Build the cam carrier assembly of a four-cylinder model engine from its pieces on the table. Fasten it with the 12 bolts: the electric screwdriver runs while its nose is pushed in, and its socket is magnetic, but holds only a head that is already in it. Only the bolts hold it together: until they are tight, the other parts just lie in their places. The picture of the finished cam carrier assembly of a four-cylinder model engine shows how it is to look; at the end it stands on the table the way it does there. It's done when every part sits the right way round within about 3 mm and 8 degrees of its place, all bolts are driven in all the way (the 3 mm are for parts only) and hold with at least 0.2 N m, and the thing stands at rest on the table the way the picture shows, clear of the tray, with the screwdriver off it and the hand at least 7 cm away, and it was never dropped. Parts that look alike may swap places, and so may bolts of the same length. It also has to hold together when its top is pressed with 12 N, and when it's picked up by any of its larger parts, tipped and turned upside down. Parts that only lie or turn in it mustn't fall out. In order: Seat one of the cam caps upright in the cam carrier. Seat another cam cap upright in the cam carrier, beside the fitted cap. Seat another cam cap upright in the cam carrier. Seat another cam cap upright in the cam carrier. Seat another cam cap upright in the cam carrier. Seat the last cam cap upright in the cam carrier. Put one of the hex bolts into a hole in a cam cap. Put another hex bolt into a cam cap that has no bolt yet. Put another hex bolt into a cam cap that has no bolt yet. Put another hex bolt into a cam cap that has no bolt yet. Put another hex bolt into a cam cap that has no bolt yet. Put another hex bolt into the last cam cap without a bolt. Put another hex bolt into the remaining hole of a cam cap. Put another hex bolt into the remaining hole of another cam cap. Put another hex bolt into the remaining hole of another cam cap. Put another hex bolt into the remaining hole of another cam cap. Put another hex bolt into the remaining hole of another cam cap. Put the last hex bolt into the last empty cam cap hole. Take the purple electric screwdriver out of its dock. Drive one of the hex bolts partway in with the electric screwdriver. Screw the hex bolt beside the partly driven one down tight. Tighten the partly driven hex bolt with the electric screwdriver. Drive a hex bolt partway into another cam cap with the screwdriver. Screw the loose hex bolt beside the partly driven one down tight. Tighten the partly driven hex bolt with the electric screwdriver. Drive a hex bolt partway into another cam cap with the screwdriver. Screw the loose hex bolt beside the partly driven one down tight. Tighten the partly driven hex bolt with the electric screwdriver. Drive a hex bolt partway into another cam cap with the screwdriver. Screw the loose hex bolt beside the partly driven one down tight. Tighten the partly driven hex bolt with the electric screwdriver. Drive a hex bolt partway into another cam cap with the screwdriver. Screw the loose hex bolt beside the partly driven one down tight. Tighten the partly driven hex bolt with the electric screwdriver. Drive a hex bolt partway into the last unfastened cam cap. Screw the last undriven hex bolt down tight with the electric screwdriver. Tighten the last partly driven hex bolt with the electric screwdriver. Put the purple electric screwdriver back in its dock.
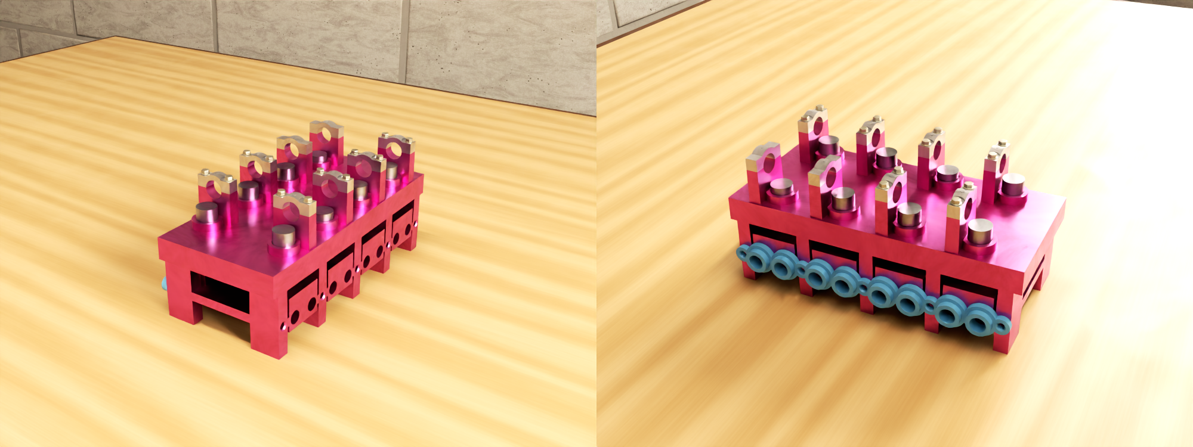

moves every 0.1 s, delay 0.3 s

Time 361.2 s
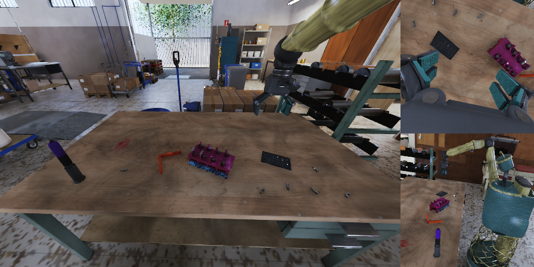C532 R577558384500600500400500502112e578456271 E502533

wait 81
R500499500
R500497500
R499493500e500493500
R499489500e500488500
R499486500e500484501
R500484499e500483500
R500480500e500479500
R500476500e500476500
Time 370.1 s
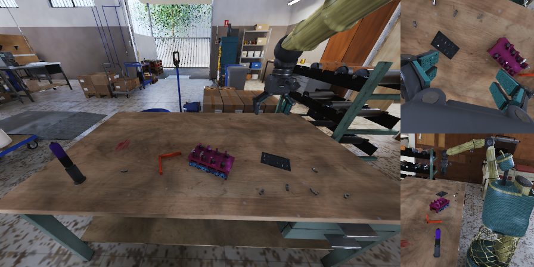C532 R577557384500600500400500502112e578455271 E502533

R499473500e500472500
R499470500e500469500
R500467500e500465501
R500466500e501460502
R500464499e502454503
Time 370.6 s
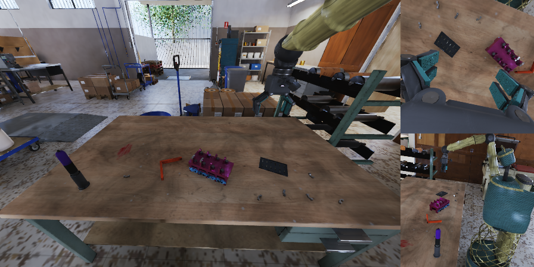C532 R577556384500600500400500502112e578456271 E502533

R500462499e502448505
R499461500e503442507
R499462500e504436510
R500462500e504430511
R500461500e505423513
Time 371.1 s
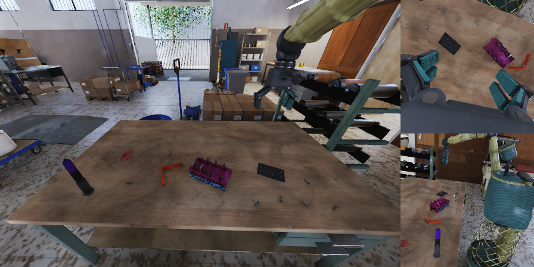C532 R577549384500600500400500502112e577454269 E501533

R499461500e506418515
R499462500e507412516
R500464500e508407518
R500465500e509403519
R499467499e509400520
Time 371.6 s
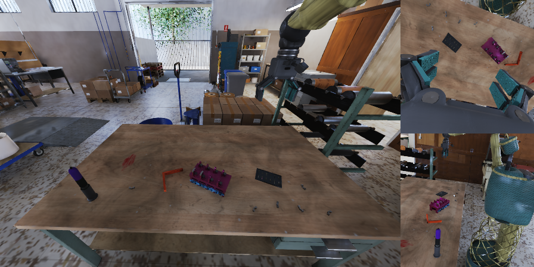C532 R577540384500600500400500502112e576454267 E502533

R499469499e510398521
R499472500e510397522
R500475500e510397523
R500478500e511399523
R500481500e511401523
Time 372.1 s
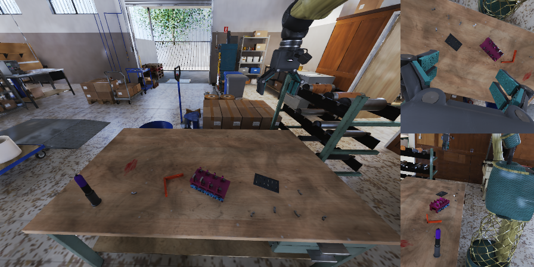C532 R577536384500600500400500502112e575453266 E502533

R500485500e511406523
R499489500e510412522
R499492500e510420521
Re509429520
Re509438518
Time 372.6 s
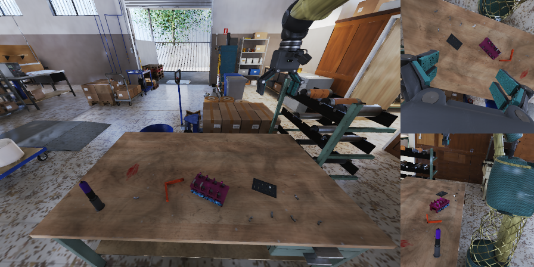C532 R577538384500600500400500502112e576453266 E502533

Re508443517
Re507446516
Re506456514
Re505465511
E494503
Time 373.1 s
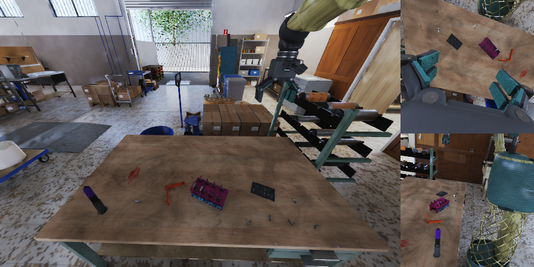C532 R577547384500600500400500502112e577454269 E501533

E473513
R500499499 E442529
E414543
E403549
E414543
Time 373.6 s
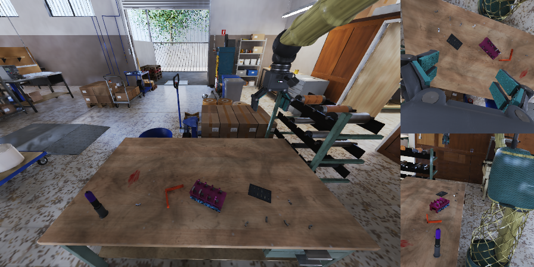C534 R569554388500600500400500497112e575455275 E498534

E444528
hold
hold
hold
hold
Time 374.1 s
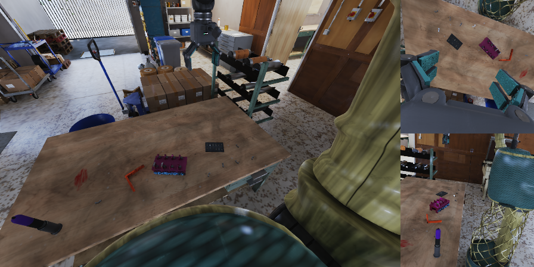C546 R497549403500600500410500456112e549451302 E474547

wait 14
R501502500500499500460
R504507501500498500460
R508514502500495500460
R513522504500492501460
R518531506500489501475
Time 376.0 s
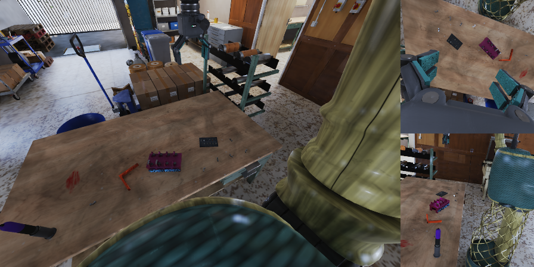C546 R495549403500600500411500454106e549451304 E473547

R523541507500486501500
R525547508501485501500
R526548509501484501500
R526546510501484500500
R526546510501484500500
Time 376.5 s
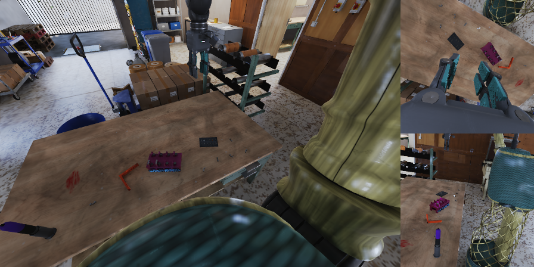C546 R504566406498600499422498438044e560455314 E473547

R525546509501484501500
R525547508500484501500
R525547508501484500500e524523528
R525547508501484500500
R524546508501484500500
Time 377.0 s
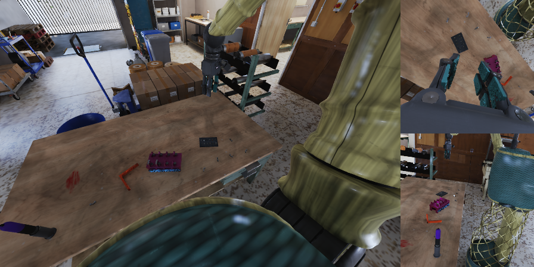C546 R518591411497600500444498417044e573465329 E473547

R524546510501485500500
R524547509501485500500
R524547508501484500500
R525548508501484500500
R525548509501484500500
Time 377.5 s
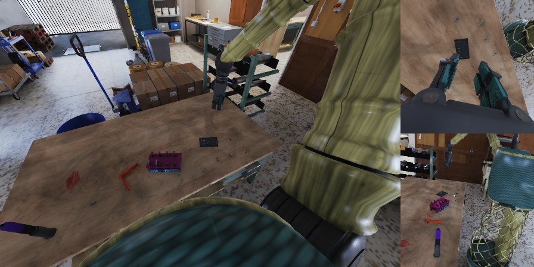C546 R532617416497600499471498404044e584479344 E473547

R524548510501485500500
R523548509501485500500e518535522
R522547509501485500500
R522546510501484500500
R522546511502484499500
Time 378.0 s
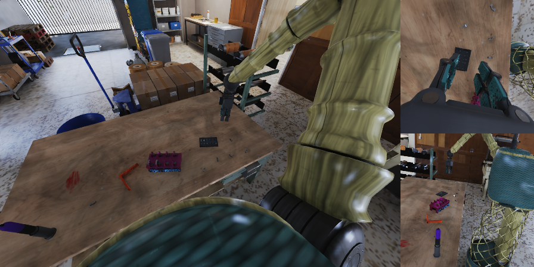C546 R545643421497600499500499400044e593498357 E473547

R520546511502485499500
R519546510501485499500
R521546509501485500500e514540515
R523547508501484499500
R522546508501484499500
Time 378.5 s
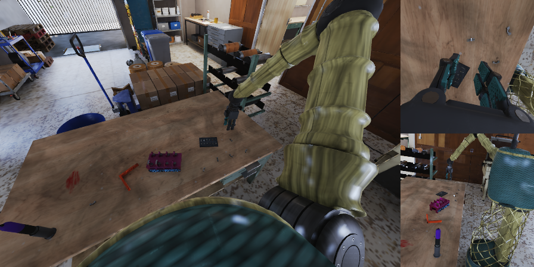C546 R557669427498600499529500404044e599518367 E473547

R518541508501486499500
R515535507501488499500
R511525506501491500500e507524504
R508516503501494500500
R504508501
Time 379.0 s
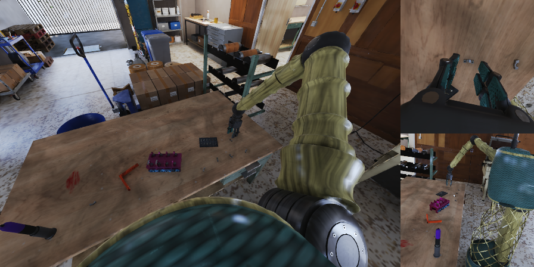C547 R568694431499600499554499416044e604538374 E473547

hold
hold
hold
hold
hold
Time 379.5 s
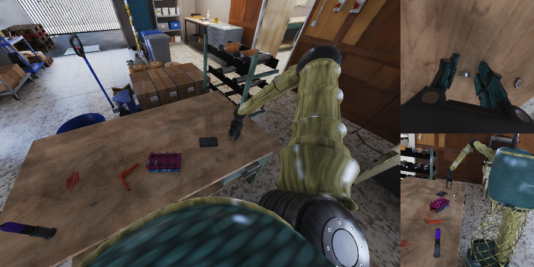C546 R571700433500600500560500420044e605543374 E473547

hold
hold
hold
hold
hold
hold
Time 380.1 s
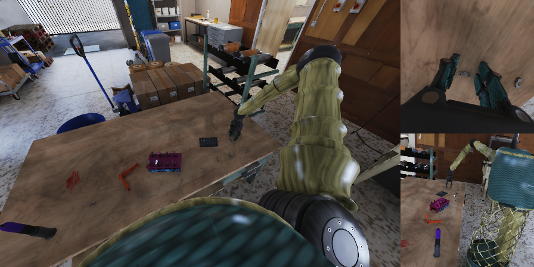C546 R571700433500600500560500420044e605543374 E473547

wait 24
R500501500500499500500
R499503499
R499505499
R498505499
R499504500500499500500
R499504499
R499505499
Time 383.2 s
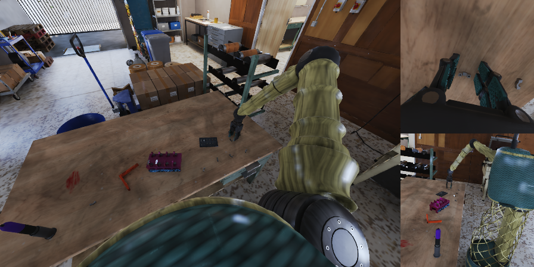C546 R571702432500600500561500421044e605544375 E473547

R498505499
R498503500
R499501500
R500501500
R501501499
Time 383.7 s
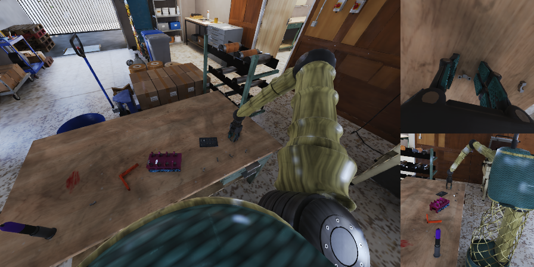C546 R570705432500600499562500421044e604546376 E473547

R501501499
R500501499
R500501499
R500501499
R500499500
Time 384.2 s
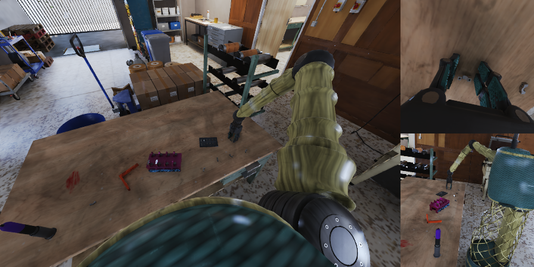C546 R571706432500600499562500421044e604547376 E473547

hold
hold
hold
R499499499
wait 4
R500500499500500500489
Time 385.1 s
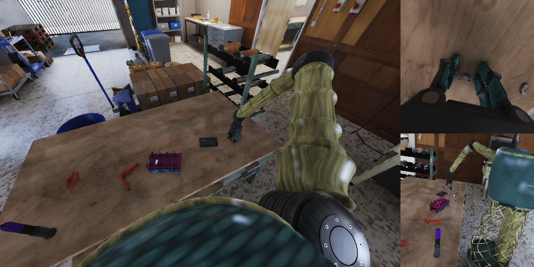C546 R571706432500600500562500421044e604547376 E473547

hold
R500500499
hold
R500500500500500500494
hold
hold
